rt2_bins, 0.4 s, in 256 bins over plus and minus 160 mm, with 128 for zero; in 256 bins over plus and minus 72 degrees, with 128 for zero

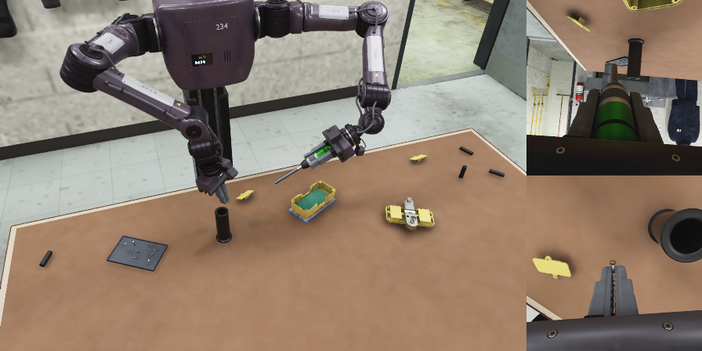R 434 -55 851, 2 20 -98, 62 -77 -15, 2. L 444 216 940, -1 -88 -47, 100 -1 -1, 30. Base. Camera 1356 -212 1736, -73 22 -65, 30 95 -1

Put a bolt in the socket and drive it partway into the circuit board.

0 135 175 130 127 116 186 255 128 118 123 127 128 128 255 128 128 128
